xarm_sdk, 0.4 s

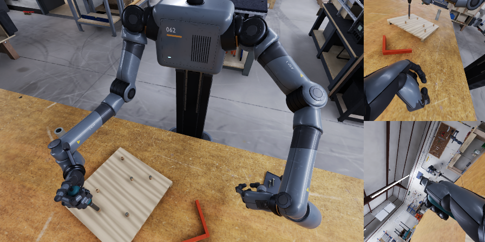R 680 -147 1009, 3 97 22, 99 -6 15, 0, tips 69 94 79, 24 42 83, 6 38 78, -12 32 70. L 455 337 834, -73 -6 -68, -38 86 34, 2, tips 17 -33 108, 25 -60 109, 6 -44 75, -13 -40 66. Base. Camera 780 136 1542, -63 -15 -76, -25 97 2
right.set_servo_cartesian([679.7, -147.4, 1008.9, 34.1, -74.5, -126.7])
right.set_gripper_position(0)
right.move_thumb(68.9, 93.8, 78.8)
right.move_index(24.2, 42.3, 82.5)
right.move_middle(5.6, 38.1, 77.6)
right.move_ring(-12.3, 31.7, 70.0)
left.set_servo_cartesian([454.8, 337.2, 833.7, 153.4, -40.6, -138.1])
left.set_gripper_position(19)
left.move_thumb(17.1, -33.1, 107.7)
left.move_index(25.1, -59.6, 108.8)
left.move_middle(5.6, -43.8, 75.0)
left.move_ring(-13.1, -40.1, 66.4)
base.move(0.0, 0.0, 0.0)

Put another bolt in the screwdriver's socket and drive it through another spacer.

right.set_servo_cartesian([680.5, -148.8, 1004.1, 32.0, -74.4, -124.7])
right.move_thumb(66.3, 95.4, 79.4)
right.move_index(24.2, 41.4, 77.6)
right.move_middle(5.6, 38.4, 71.8)
right.move_ring(-12.3, 33.8, 64.1)
left.set_servo_cartesian([446.2, 364.9, 826.9, 160.7, -32.3, -156.2])
left.set_gripper_position(22)
left.move_thumb(17.1, -32.8, 107.9)
left.move_index(25.0, -59.8, 108.9)
left.move_middle(5.6, -43.9, 75.2)
left.move_ring(-13.1, -40.1, 67.2)
